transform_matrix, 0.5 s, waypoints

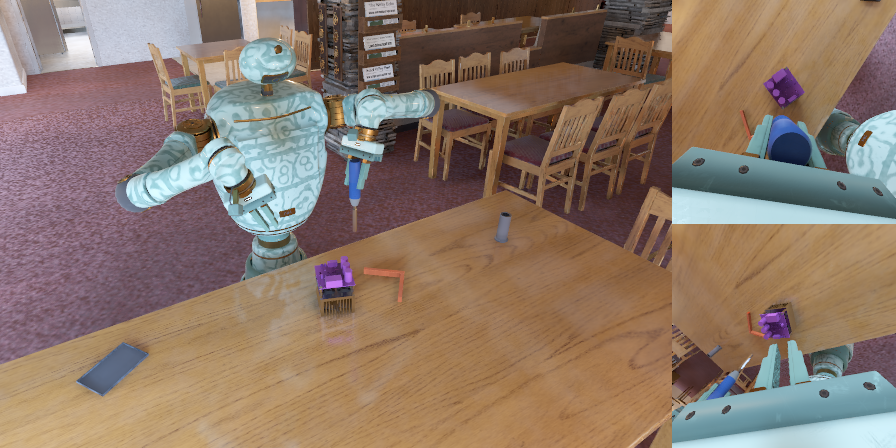R 500 -193 355, 0 43 -90, -34 -85 -40, 13. L 436 89 365, 12 -32 -94, -94 -35 0, 32. Base. Camera 1410 -523 930, -74 42 -52, 50 86 -2
right matrix: 0.940 -0.341 0.004 0.500 -0.310 -0.850 0.427 -0.193 -0.142 -0.402 -0.904 0.355; gripper: 0.013
left matrix: 0.327 -0.938 0.120 0.436 -0.882 -0.348 -0.319 0.089 0.341 -0.001 -0.940 0.365; gripper: 0.032
base: 0.000 0.000 0.000

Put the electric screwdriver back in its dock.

right matrix: 0.940 -0.341 0.005 0.500 -0.310 -0.850 0.426 -0.193 -0.141 -0.401 -0.905 0.355
left matrix: 0.329 -0.937 0.113 0.435 -0.880 -0.348 -0.323 0.089 0.342 0.007 -0.940 0.365; gripper: 0.000
base: 0.000 0.019 0.000
